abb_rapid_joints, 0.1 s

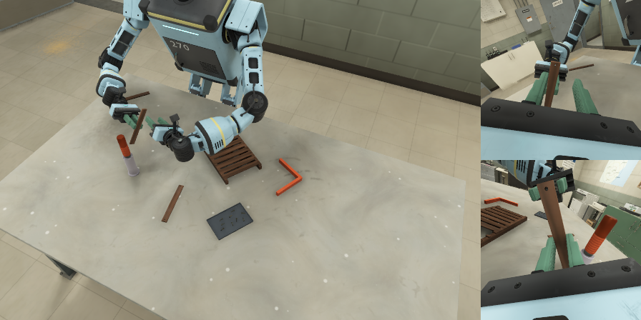R joints 49 34 -45 106 97 -23 95, 511 -23 160, 41 91 -8, 80 -32 51, 20. L joints 86 32 -71 70 -26 81 -128, 500 68 218, -43 -90 -6, -75 39 -54, 44. Torso joints 429. Base. Camera 1223 786 1118, -58 -28 -76, -44 90 0
T_ROB_R: MoveAbsJ [49.3,33.9,-44.5,105.9,96.9,-23.4,94.7], vmax, fine, tool0;
T_ROB_R: g_MoveTo 19.8;
T_ROB_L: MoveAbsJ [86.3,32.3,-71.4,69.6,-25.6,80.7,-127.6], vmax, fine, tool0;
T_ROB_L: g_MoveTo 43.8;
Set_torso [428.8];
Set_base [0.0,0.0,0.0];

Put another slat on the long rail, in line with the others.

T_ROB_R: MoveAbsJ [45.7,30.5,-42.1,105.9,101.0,-22.3,87.9], vmax, fine, tool0;
T_ROB_R: g_MoveTo 0.0;
T_ROB_L: MoveAbsJ [85.5,31.4,-70.6,67.7,-23.3,81.8,-126.0], vmax, fine, tool0;
